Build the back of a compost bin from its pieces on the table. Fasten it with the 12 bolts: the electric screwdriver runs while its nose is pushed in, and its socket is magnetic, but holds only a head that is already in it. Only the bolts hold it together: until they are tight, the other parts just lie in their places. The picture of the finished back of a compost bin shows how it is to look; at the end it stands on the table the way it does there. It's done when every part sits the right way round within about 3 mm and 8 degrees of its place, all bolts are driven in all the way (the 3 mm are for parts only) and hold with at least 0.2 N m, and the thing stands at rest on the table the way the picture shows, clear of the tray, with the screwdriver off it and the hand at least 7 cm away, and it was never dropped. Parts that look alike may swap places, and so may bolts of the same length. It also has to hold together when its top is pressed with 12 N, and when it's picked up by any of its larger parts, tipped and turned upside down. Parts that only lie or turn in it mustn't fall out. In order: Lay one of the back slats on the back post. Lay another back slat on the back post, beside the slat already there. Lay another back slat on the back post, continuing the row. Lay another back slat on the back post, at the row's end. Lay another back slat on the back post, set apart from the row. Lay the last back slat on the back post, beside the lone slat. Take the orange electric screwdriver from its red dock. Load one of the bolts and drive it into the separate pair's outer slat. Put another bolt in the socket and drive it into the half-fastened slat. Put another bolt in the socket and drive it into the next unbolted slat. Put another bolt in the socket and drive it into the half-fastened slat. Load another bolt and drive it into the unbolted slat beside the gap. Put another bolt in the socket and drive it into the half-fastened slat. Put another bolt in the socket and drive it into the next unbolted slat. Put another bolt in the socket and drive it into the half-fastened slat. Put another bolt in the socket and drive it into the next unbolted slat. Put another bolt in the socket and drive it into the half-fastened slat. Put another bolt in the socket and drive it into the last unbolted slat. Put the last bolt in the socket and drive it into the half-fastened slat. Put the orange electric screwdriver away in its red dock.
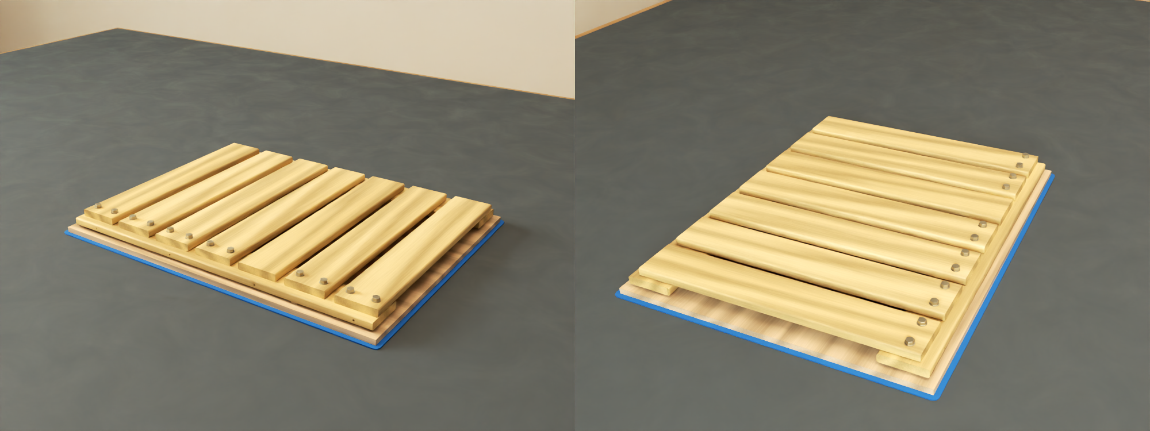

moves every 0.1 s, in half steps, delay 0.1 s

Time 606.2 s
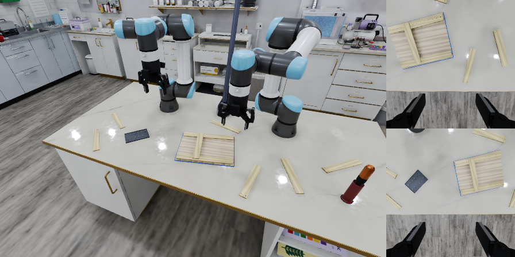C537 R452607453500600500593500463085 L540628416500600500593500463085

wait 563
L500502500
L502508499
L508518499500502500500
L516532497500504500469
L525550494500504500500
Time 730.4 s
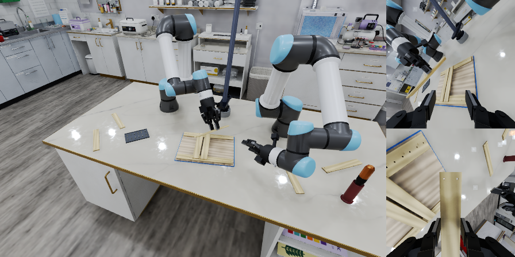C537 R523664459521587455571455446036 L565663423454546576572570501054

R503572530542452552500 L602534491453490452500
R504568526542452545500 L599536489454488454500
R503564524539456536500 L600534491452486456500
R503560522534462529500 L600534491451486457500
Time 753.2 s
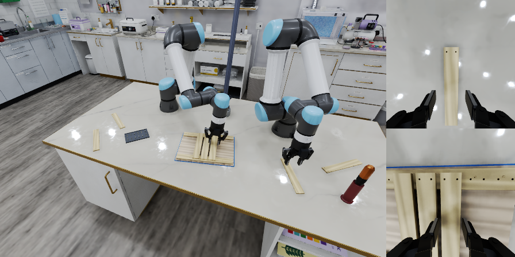C537 R524694467490599503598510486042 L618686418500600500600500499054

R500494500 L499508498
R500488500 L502516499
R500474500 L502524499
R498462501 L501528497
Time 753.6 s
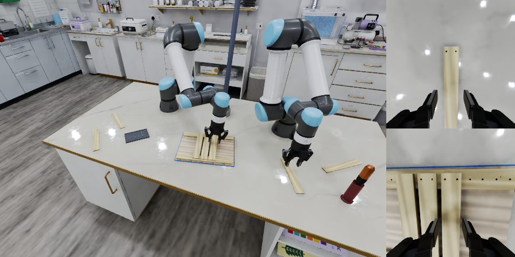C537 R524691468490599503598510486042 L618689418500600500600500499048

R490462503500504500500 L502528499
R479468507500508500500 L502526499
R464480513500514500500 L500524500
R448490521498522501500 L500522500
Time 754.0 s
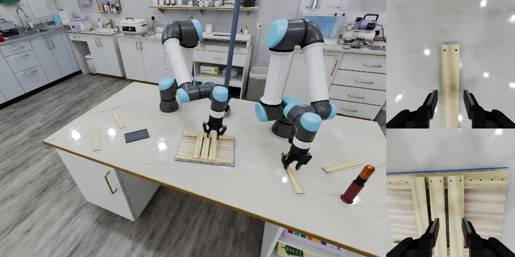C537 R520684469491600503597510480042 L618695418499600500600501499048

R429498527498530501500 L500516500
R415500531496534501512 L500512500
R410500535496538501500 L500508500
R407500538496540499500 L500504500
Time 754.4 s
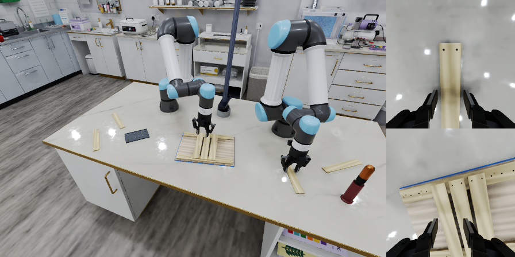C537 R502684476492600502589509455054 L618698418499600500600501499048

R405498539496540499500 L500502500
R405498539498538501500
R401500540498538501500
R401502540498540501500 L500500500502500499485
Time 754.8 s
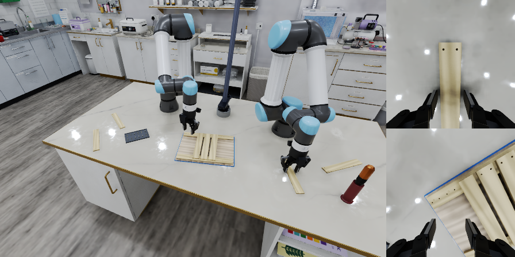C537 R481683484494600502572506431054 L618699418499600500600501499048

R405500539499540503500
R405498539499540503500
R405496539496540501500
R401496540498540501500
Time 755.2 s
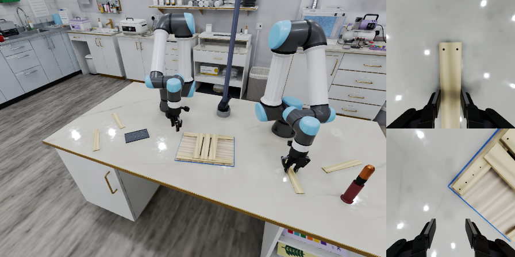C537 R460683493495600501548503412054 L618699418499600501600501499036

R403498537499540503500 L500500500500500500496
R404498535499540503500
R405496537498538501500
R403496537498540501500
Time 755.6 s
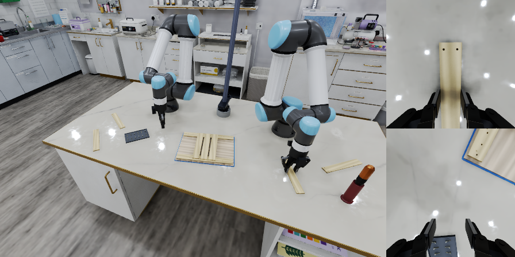C537 R439683501496600500520501402054 L618699418499600501600501499036

R405496537501540502500
R403496539501540502500
R401496538500540500500
R398498537500540500500
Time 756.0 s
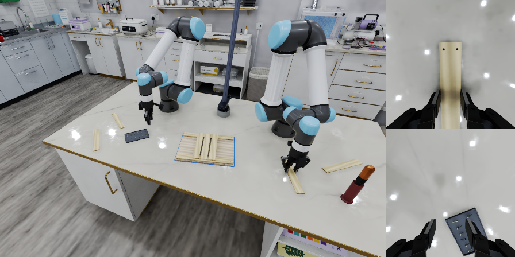C537 R418682509497600500489500401054 L618699418499600501600501499036

R399500539501540502500
R401500540501540502500
R401500540500540500500
R403498537500540500500
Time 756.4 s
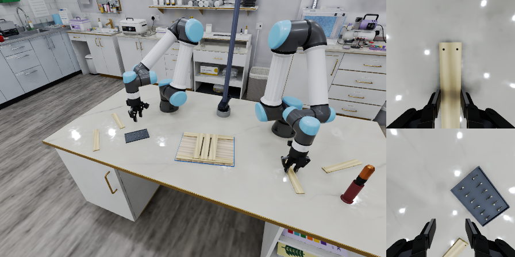C537 R397682518499600500460499408054 L618699418499600501600501499036

R402498535501540502500
R402498535501538502500
R403498537500538500500
R407498536500538500500
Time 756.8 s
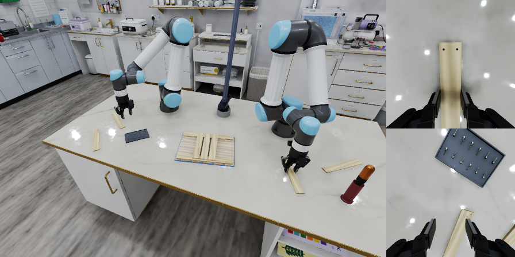C537 R376682526499600500435499424054 L618699418499600501600501499036

R414502532500534500500
R428506525500528500500
R448516521501522502500
R467522515501514502500
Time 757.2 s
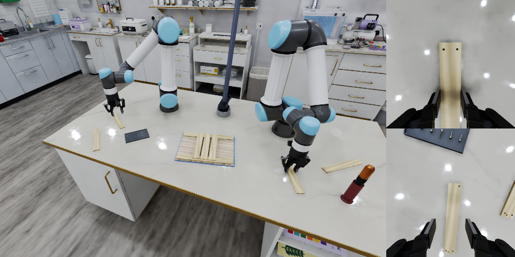C537 R360683532500600499420500440054 L618699418499600501600501499036

R482520508501506502500
R491512505501502502500
hold
hold
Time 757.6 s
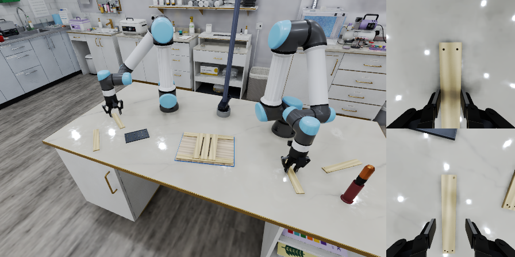C537 R358686533500600500418499443054 L618699418499600501600501499036

R500500500500500500500
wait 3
L500496500
L500490500
L500476500
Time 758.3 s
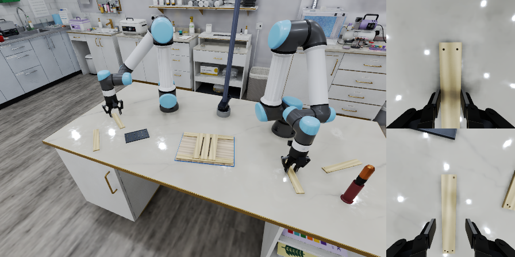C537 R358686533500600500418499443054 L618698418499600501600501499036

L498462501
L492458502
L485460507
L474472517
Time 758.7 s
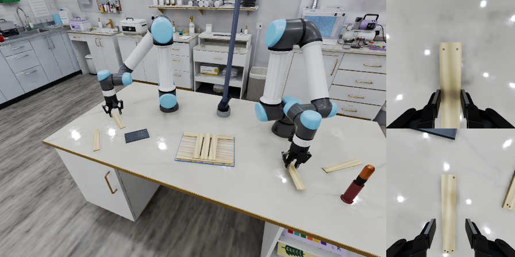C537 R358686533500600500418499443054 L617689419500600500600500499036

L459484524501502502500
L441492533501504504500
L427496542501504504500
L416496546499504504500
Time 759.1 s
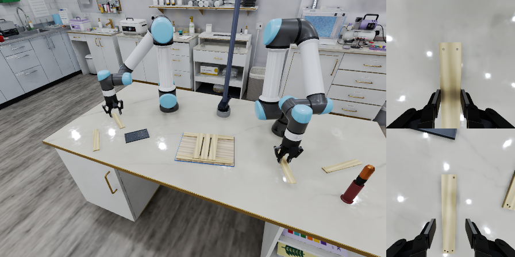C537 R358686533500600500418499443054 L604687426499600501600501497036

L410496548499504504500
L409498550502504506500
L408498553502506506500
L406498555502506506500
